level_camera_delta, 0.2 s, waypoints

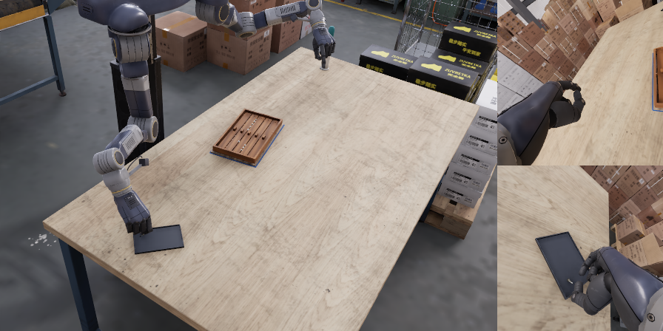R -258 1079 1013, -4 100 4, 72 6 -69, 4, tips 18 33 106, 18 61 108, 6 43 74, -10 40 66, -22 39 60. L 354 863 1792, 7 97 -23, -29 24 92, 0, tips 33 -78 94, 29 -110 121, 6 -41 64, -10 -38 58, -22 -38 55. Base. Camera 1115, 4 62 78, 100 -7 0

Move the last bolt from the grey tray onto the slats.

R501504501500492500499t500501500i500500500m500500500r500500500l500500500 L500500501501500500500t500500500i500500500m500500501r500499501l500500500 B500500500
